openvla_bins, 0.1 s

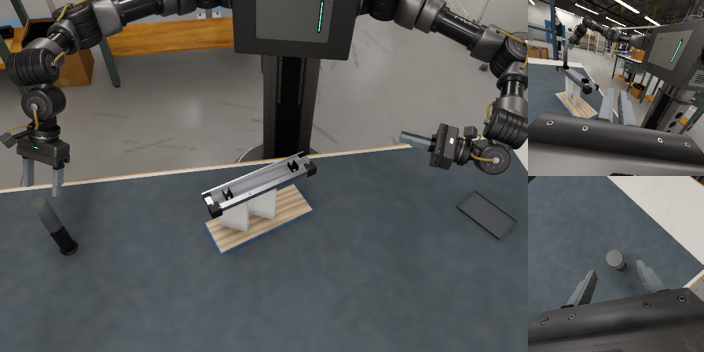R -535 25 1060, -20 91 36, -93 -29 22, 70. L 359 -101 1112, -93 -29 22, 36 -73 58, 9. Base. Camera 1099, 1 -62 -78

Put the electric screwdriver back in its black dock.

129 122 123 128 128 128 163 128 128 128 128 128 128 22 128 128 128
